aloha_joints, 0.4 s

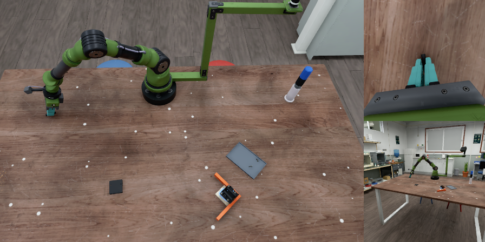R joints 52 43 -33 104 -108 -29 -51, 118 -502 20, 14 -40 -91, -95 -33 0, 9. Camera 773 56 1013, -51 4 -86, 4 100 2
[0.916, 0.747, -0.578, 1.812, -1.887, -0.511, -0.898, 0.10]

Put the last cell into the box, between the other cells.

[0.818, 0.718, -0.657, 1.810, -1.983, -0.578, -0.778, 0.08]
